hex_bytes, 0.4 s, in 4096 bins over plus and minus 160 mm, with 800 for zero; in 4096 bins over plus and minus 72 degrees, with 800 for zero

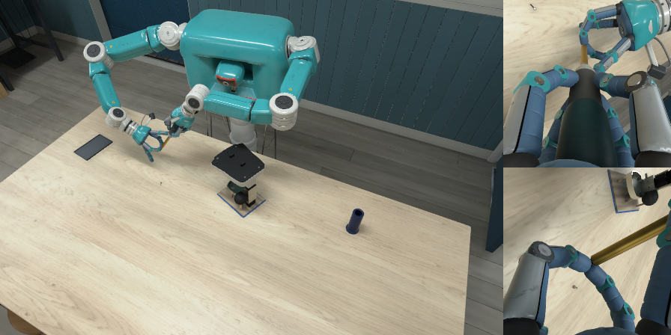R -382 959 989, 79 57 -23, -16 -17 -97, 0, tips 0 -5 111, 91 0 113, 0 6 111, -91 0 113. L -307 841 971, -56 81 18, -83 -53 -17, 22, tips 0 17 122, 20 0 123, 0 -18 123, -16 0 123. Base. Camera 1079, -1 74 67, 100 1 0

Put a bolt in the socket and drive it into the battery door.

800800800800800800E9F8007AF80180E8007EF80084C7FF7F28007E9800800800800800800F03800800800800800800800800800800800800800800800
